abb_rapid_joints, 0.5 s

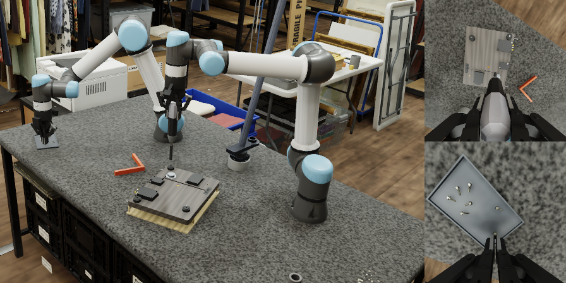R joints -39 25 107 132 88 -64, 590 -668 44, 2 2 -100, -42 91 1, 2. L joints 38 7 81 88 90 68, 407 -22 359, 1 1 -100, 50 -87 0, 32. Camera 1482 1122 1032, -67 -59 -44, -69 72 9
T_ROB_R: MoveAbsJ [-39.0,25.2,107.1,131.7,88.2,-64.1], vmax, fine, tool0;
T_ROB_R: g_MoveTo 1.9;
T_ROB_L: MoveAbsJ [38.2,7.2,80.8,88.4,90.4,68.3], vmax, fine, tool0;
T_ROB_L: g_MoveTo 32.2;

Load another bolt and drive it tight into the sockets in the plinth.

T_ROB_R: MoveAbsJ [-34.8,20.6,108.6,118.1,83.6,-47.7], vmax, fine, tool0;
T_ROB_R: g_MoveTo 0.0;
T_ROB_L: MoveAbsJ [38.2,7.2,80.6,88.2,90.4,68.3], vmax, fine, tool0;
T_ROB_L: g_MoveTo 22.4;
